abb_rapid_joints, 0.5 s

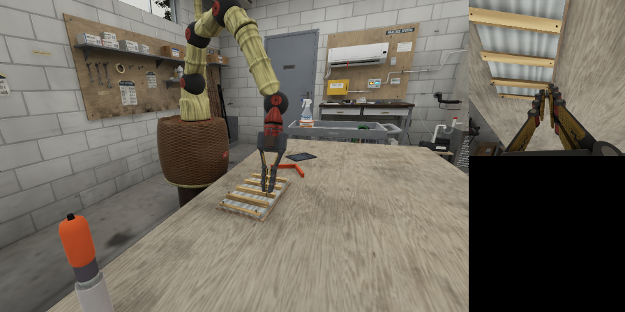R joints 26 24 46 80 -45 27 99, 541 -352 837, 1 -37 -93, 100 8 -2, 6. Torso joints 257. Base. Camera 716 -967 1141, -41 86 -29, 91 42 -3
MoveAbsJ [26.3,23.6,46.2,79.5,-45.0,27.1,98.8], vmax, fine, tool0;
g_MoveTo 6.2;
Set_torso [257.2];
Set_base [0.0,0.0,0.0];

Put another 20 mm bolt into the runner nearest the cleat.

MoveAbsJ [25.8,23.7,48.8,77.4,-50.2,27.5,104.3], vmax, fine, tool0;
g_MoveTo 6.1;
Set_base [-0.1,-0.2,0.0];
